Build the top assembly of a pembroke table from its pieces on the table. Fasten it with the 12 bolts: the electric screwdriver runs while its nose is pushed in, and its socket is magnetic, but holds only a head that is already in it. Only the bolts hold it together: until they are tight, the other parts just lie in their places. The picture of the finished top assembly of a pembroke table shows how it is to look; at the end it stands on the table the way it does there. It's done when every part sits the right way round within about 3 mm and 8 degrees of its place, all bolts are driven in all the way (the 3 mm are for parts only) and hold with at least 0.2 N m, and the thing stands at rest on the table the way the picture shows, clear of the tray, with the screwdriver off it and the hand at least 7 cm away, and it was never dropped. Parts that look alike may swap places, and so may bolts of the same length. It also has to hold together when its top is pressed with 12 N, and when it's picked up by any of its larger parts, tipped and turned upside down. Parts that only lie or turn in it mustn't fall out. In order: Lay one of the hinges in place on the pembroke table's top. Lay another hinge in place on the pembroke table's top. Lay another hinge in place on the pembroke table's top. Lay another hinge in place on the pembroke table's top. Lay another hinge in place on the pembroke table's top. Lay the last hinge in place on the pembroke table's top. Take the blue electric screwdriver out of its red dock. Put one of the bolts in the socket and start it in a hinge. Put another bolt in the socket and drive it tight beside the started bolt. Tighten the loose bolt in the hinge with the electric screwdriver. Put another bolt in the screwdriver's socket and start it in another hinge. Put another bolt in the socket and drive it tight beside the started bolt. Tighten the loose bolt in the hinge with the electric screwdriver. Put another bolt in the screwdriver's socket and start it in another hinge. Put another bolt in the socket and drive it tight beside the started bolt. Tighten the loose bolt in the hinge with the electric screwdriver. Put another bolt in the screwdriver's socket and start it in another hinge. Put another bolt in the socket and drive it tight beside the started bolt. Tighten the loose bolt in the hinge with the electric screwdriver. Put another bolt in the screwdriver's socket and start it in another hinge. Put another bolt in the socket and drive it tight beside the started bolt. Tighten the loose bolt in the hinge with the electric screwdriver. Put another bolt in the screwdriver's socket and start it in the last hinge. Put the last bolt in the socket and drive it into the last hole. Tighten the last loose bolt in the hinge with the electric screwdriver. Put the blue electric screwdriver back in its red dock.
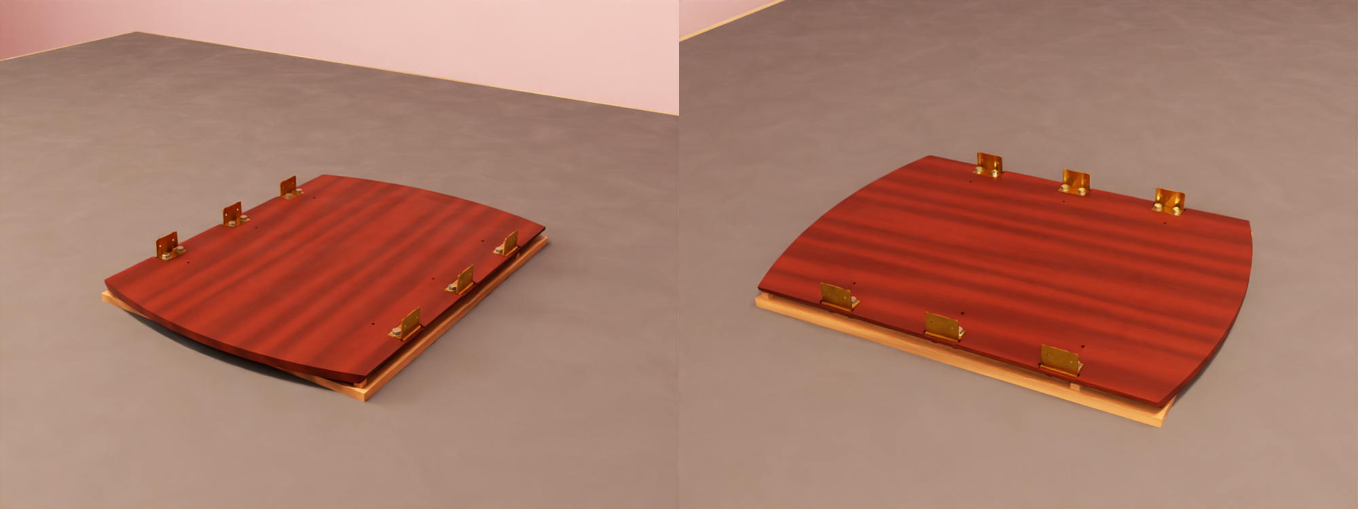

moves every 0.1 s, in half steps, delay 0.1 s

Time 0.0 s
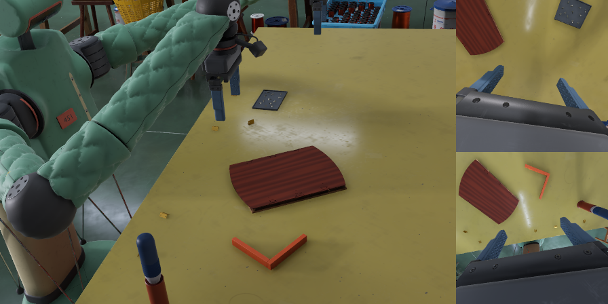C533 R491635504502600500472501404110e405633428 L558641634499600500526500597110e484638721

R498498499 L498496499
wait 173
L496498499
hold
hold
hold
Re506498500 Le506494492
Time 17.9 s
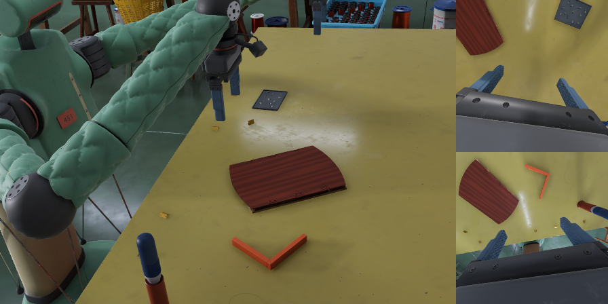C533 R491635504502600500472501404110e405633428 L558642634499600500526500597110e483638721

hold
R496498499e504494499 Le505492495
hold
Re504492499 Le507490494
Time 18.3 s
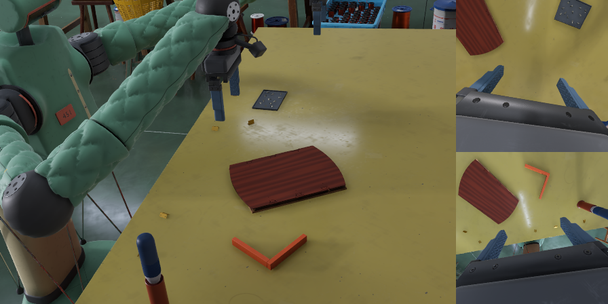C533 R490635504502600500472501404110e405632427 L558642634499600500525500597110e483636722

R498500501
Re504488499 L498496499e505484496
hold
Re503486497 Le505482496
